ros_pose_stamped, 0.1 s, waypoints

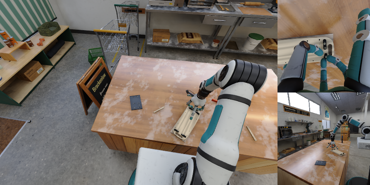R 589 -165 59, -1 -2 -100, -2 -100 2, 16, tips 0 -16 133, 111 -36 130, 10 13 132, -10 13 133, -111 -36 131. Base. Camera 18 197 900, 61 9 -78, 15 -99 0
pose: {position: {x: 0.5894, y: -0.1655, z: 0.0590}, orientation: {x: 1.000, y: -0.009, z: -0.004, w: 0.008}}
gripper: {position: 0.0164}
thumb: {thumb_x: 0.0000, thumb_y: -0.0162, thumb_z: 0.1326}
index: {index_x: 0.1115, index_y: -0.0360, index_z: 0.1303}
middle: {middle_x: 0.0096, middle_y: 0.0129, middle_z: 0.1324}
ring: {ring_x: -0.0098, ring_y: 0.0131, ring_z: 0.1326}
little: {little_x: -0.1110, little_y: -0.0358, little_z: 0.1310}
base: {forward: 0.0000, left: 0.0000, turn_left: 0.000}

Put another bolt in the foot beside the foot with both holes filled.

pose: {position: {x: 0.5858, y: -0.1689, z: 0.0601}, orientation: {x: 0.999, y: 0.039, z: -0.002, w: -0.001}}
gripper: {position: 0.0168}
thumb: {thumb_x: 0.0000, thumb_y: -0.0164, thumb_z: 0.1329}
index: {index_x: 0.1129, index_y: -0.0364, index_z: 0.1289}
middle: {middle_x: 0.0097, middle_y: 0.0132, middle_z: 0.1324}
ring: {ring_x: -0.0101, ring_y: 0.0133, ring_z: 0.1330}
little: {little_x: -0.1126, little_y: -0.0364, little_z: 0.1293}
base: {forward: 0.0000, left: -0.0002, turn_left: 0.000}
